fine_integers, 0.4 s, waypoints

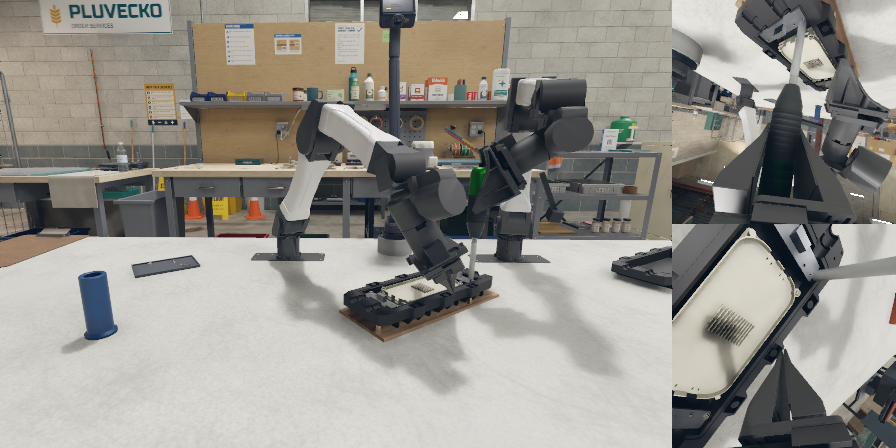R 397 46 55, 5 51 -86, -6 86 51, 2. L 318 112 187, -16 -83 -54, 98 -20 2, 35. Camera 1019 -143 312, -97 -3 -22, -3 100 0
39700,4606,5490,-611,29667,8199,197,31785,11200,18732,17961,14586,-9728,3517

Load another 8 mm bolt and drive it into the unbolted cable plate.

39686,4606,5498,-627,29674,8182,231,31778,11184,18727,17985,14577,-9728,2472
